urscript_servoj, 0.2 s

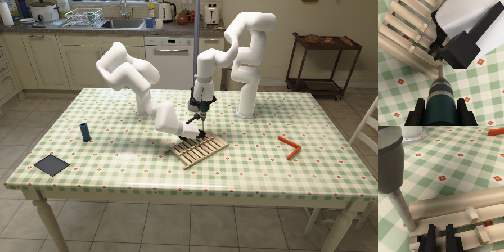R joints -27 47 58 132 44 32 -135, 349 38 45, -41 77 -49, 88 47 0, 11. L joints 23 -18 25 139 9 58 27, 302 48 194, 0 1 -100, -26 -97 -1, 34. Camera 1507 12 891, -82 -3 -57, -4 100 1
servoj([-0.4626, 0.8151, 1.0184, 2.3091, 0.7664, 0.5667, -2.3508]) # right
rq_move(223) # right
servoj([0.4071, -0.3166, 0.4302, 2.4344, 0.1511, 1.0057, 0.4726]) # left
rq_move(157) # left

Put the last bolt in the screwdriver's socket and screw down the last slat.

servoj([-0.4581, 0.8176, 1.0137, 2.3108, 0.7656, 0.5605, -2.3516]) # right
servoj([0.4098, -0.3187, 0.4293, 2.4453, 0.1539, 0.9902, 0.4612]) # left
rq_move(254) # left
